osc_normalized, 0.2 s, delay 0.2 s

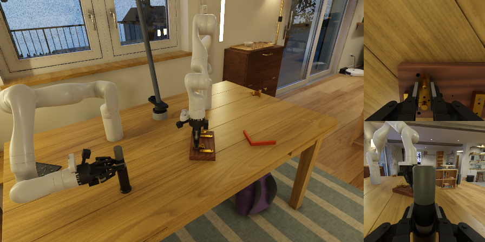R 476 -444 138, 17 99 1, 99 -17 1, 31. L 460 -54 67, 0 -1 -100, -77 64 -1, 17. Camera 1186 -617 687, -73 49 -48, 57 82 -3

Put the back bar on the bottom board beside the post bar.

[0.000, 0.000, 0.000, 0.000, 0.000, 0.000, 0.51, 0.000, -0.001, -0.014, 0.000, 0.000, 0.000, 0.78]
